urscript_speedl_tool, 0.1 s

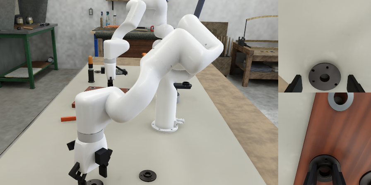R -171 510 1518, -1 100 0, 18 1 -98, 27. L -133 527 654, 0 100 0, 63 -1 78, 76. Camera 565, 1 34 94, 100 -2 0

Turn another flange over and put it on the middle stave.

speedl(in_tool([0.000, 0.000, 0.000, 0.00, 0.00, 0.00]), a=5) # right
rq_move(206) # right
speedl(in_tool([0.000, 0.000, 0.000, 0.00, 0.00, 0.00]), a=5) # left
rq_move(38) # left
